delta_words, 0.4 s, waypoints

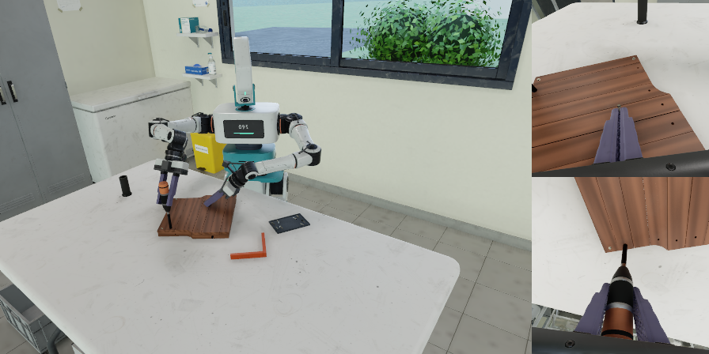R -428 716 1287, -21 84 -50, 92 0 -39, 36. L -295 828 1466, -76 64 12, 14 -1 99, 2. Base. Camera 875, -2 44 90, 100 4 0

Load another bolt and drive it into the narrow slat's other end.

R down 8 near 1 tipaway 0 close 36 L down 5 near 1 tipright 1 close 2 B500500500
